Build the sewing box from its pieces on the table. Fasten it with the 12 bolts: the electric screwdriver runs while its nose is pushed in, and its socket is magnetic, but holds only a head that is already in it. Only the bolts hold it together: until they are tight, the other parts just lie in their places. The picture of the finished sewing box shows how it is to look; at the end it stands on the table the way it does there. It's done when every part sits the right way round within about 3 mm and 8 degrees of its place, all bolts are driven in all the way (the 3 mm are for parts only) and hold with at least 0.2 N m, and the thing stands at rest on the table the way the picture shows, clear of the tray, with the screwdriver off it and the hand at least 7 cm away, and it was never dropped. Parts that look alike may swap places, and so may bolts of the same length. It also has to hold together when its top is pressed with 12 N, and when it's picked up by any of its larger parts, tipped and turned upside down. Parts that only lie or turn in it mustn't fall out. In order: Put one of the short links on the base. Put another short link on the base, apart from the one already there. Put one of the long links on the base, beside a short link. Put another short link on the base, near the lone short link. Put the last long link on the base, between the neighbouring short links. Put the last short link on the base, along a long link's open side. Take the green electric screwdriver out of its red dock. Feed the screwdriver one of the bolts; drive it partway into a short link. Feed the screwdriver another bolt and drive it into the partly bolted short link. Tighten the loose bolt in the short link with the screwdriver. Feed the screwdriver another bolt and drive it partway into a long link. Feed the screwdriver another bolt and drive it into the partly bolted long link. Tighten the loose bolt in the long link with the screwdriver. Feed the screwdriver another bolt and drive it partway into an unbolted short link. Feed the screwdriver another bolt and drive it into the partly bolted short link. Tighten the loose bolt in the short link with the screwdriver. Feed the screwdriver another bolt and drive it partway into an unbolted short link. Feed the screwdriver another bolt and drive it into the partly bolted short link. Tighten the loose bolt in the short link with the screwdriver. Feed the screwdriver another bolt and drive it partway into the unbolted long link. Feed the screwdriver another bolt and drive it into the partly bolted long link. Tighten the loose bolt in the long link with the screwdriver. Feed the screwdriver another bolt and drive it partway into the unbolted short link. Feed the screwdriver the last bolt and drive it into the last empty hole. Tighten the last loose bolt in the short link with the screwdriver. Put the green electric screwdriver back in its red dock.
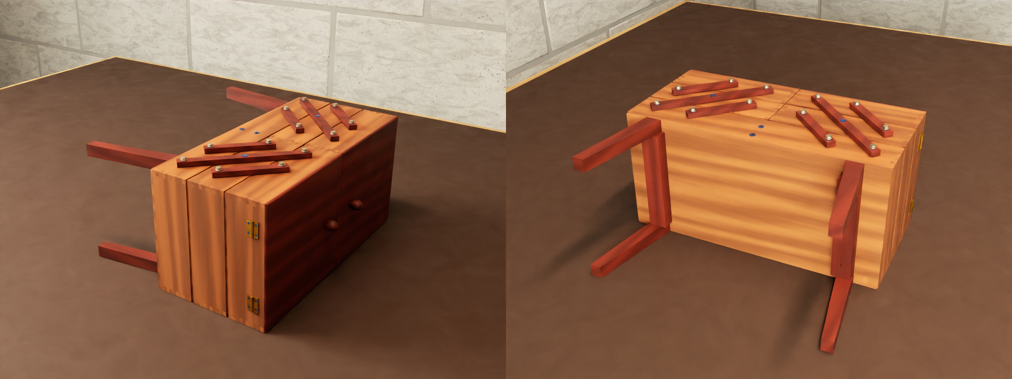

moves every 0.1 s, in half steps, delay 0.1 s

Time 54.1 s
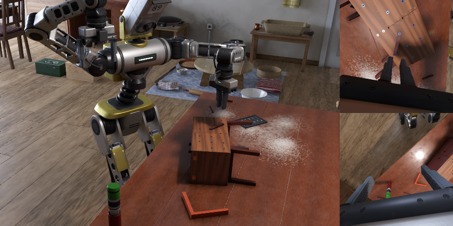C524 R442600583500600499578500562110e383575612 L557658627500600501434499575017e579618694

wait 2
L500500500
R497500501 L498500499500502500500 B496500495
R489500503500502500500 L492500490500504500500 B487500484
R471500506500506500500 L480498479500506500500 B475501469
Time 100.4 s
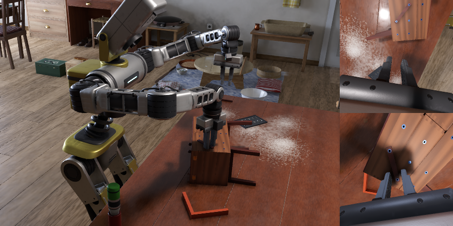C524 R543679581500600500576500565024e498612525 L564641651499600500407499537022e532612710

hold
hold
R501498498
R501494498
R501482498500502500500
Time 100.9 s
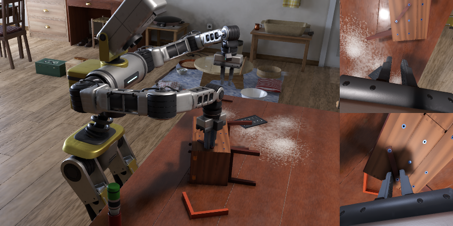C524 R543678580500600500576500565017e498612525 L564641651499600500407499537022e532611710

R496472491500508500513
R484470472500518500500
R469478451500526500500
R460488427500534500500
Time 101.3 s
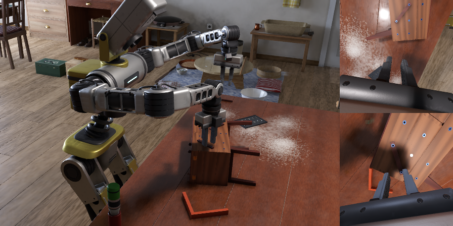C524 R539673575500600500583500555030e494609519 L564641651499600500407499537022e532611710

R453500411500538500500
R451506406500540500500e431492429
R451508406499540502500
R452506409499540502500
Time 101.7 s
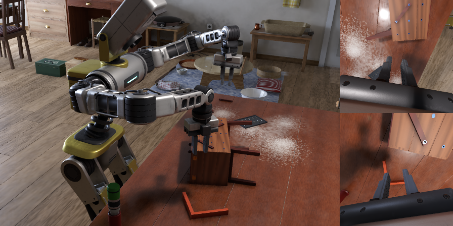C524 R529673555501600500596500529030e480607503 L564641651499600500407499537022e532612709

R452506409500538500500
R452506409500538500500
R452506409499540502500
R451506410499540502500
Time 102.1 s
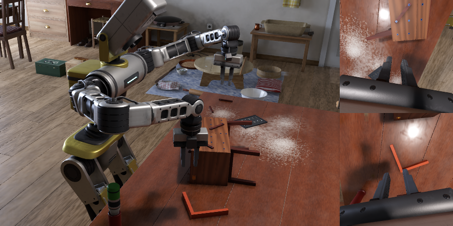C524 R519674535500600500600500500030e462610492 L564641651499600500407499537022e532612710

R451508410500538500500e415508470
R451508410500538500500
R454508410499540502500
R453510407499540502500
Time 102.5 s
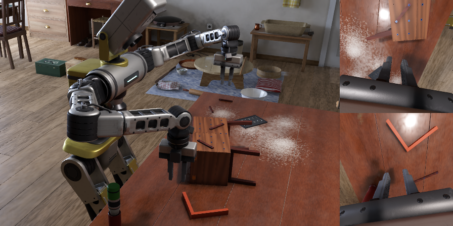C524 R509676516500600500596500470030e443612486 L564641651499600500407499537022e531611710

R451510406500540500500
R450510412500538500500
R451508415499538502500
R454508412499540502500
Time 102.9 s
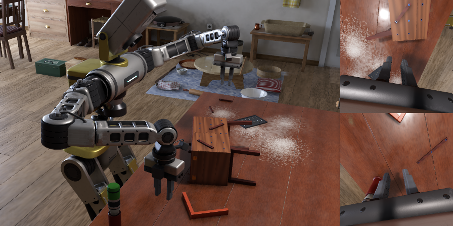C524 R498678496500600500583500444030e427617486 L564641651499600500407499537022e531611710

R455508411500540500500
R454506410500540500500
R453506411497540501500
R456510413497538501500
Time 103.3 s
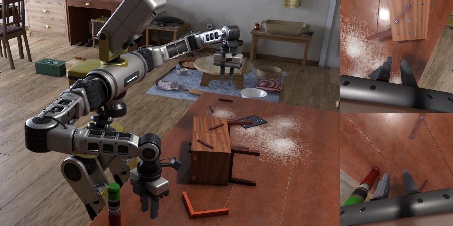C524 R488680477500600500562500422030e417619487 L564641651499600500407499537022e531611710

R462522419500538500500
R467546434500538500500
R472568449499538502500
R479580464497538501500
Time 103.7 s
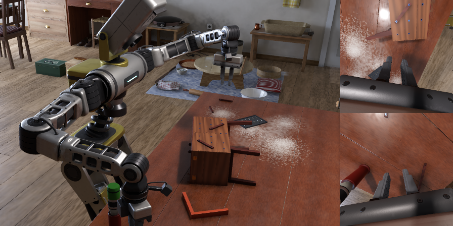C524 R481689462499600500538501407030e415621487 L564641651499600500407499537022e531611710

R487578476498534499500
R491560483498524499500
R494538490500516500500
R498516496
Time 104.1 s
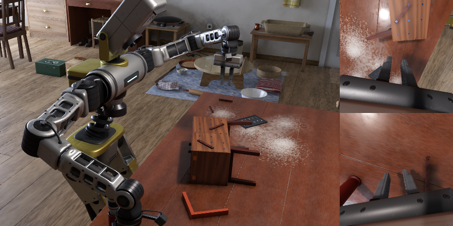C524 R479702458499600500519500402030e418622487 L564641651499600500407499537022e531611710

hold
hold
hold
hold
R500500500
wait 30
R501502498
R501504491
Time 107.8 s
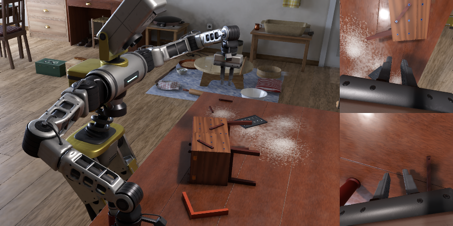C524 R479702457499600500518500402030e418623487 L564641651499600500407499537022e532611710

R501510479
R499516462500502500500
R498520448
R497522438498502499500
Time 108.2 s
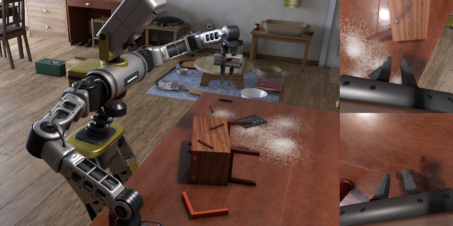C524 R479705450499600500517500402030e423623486 L564641651499600500407499537022e532611710

R499524434498502499500
R500524437
R501522444500502500506
R500514461
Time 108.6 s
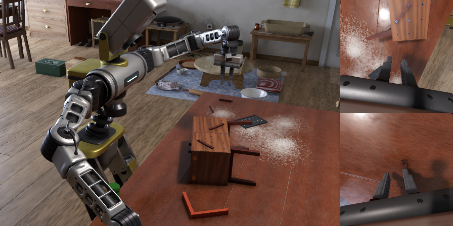C524 R478711437499600500516500401032e434627485 L564641651499600500407499537022e531611710

R500508477
R500504488
hold
hold
